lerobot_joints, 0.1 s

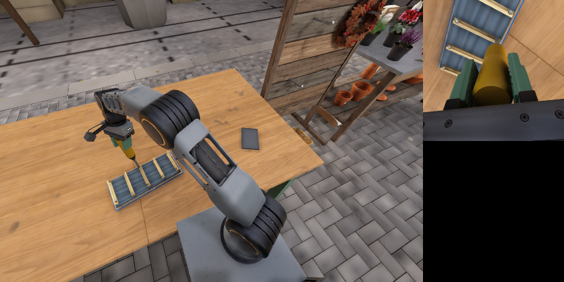R joints -29 46 70 16 70 66, 523 306 217, -19 19 -96, 69 72 0, 36. Torso joints 514. Base. Camera 8 138 774, 56 -23 -79, -38 -92 0
{"j1.pos": -28.5, "j2.pos": 45.8, "j3.pos": 69.6, "j4.pos": 15.7, "j5.pos": 70.0, "j6.pos": 66.0, "grip.pos": 38, "t1.pos": 513.6, "forward.pos": 0.0, "left.pos": 0.0, "turn_left.pos": 0.0}

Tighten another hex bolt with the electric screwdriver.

{"j1.pos": -28.5, "j2.pos": 46.0, "j3.pos": 69.8, "j4.pos": 15.7, "j5.pos": 69.6, "j6.pos": 66.1, "grip.pos": 28, "t1.pos": 513.4, "forward.pos": 0.0, "left.pos": 0.0, "turn_left.pos": 0.0}
